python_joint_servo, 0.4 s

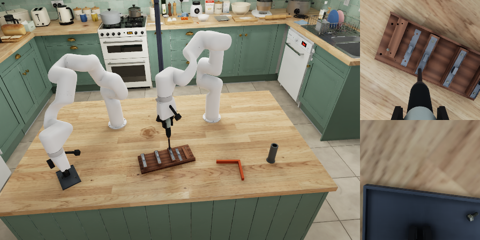R joints -27 23 1 122 0 35 -155, 506 -544 28, -1 1 -100, 77 63 0, 6. L joints 41 -4 3 121 -2 63 82, 390 23 231, 3 2 -100, 61 -79 0, 34. Camera 1444 44 1028, -80 4 -60, 7 100 -3
right.servo_j([-0.468, 0.410, 0.018, 2.134, -0.002, 0.618, -2.706])
right.gripper.move(0.006)
left.servo_j([0.718, -0.065, 0.044, 2.108, -0.032, 1.096, 1.431])
left.gripper.move(0.034)

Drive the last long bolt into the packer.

right.servo_j([-0.447, 0.367, 0.008, 2.143, 0.006, 0.646, -2.617])
right.gripper.move(0.000)
left.servo_j([0.718, -0.064, 0.044, 2.121, -0.032, 1.083, 1.431])
left.gripper.move(0.000)
